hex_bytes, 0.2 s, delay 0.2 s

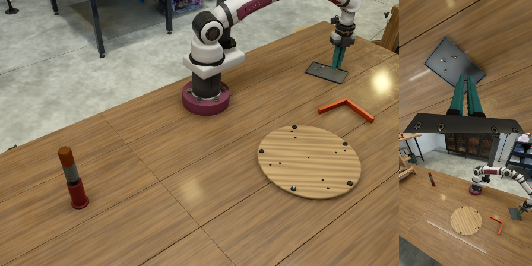R 538 829 1322, 1 100 -6, 99 -1 10, 6. Camera 867, 0 67 75, 100 -1 0

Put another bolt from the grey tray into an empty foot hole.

61B7B37757F894E933EF1
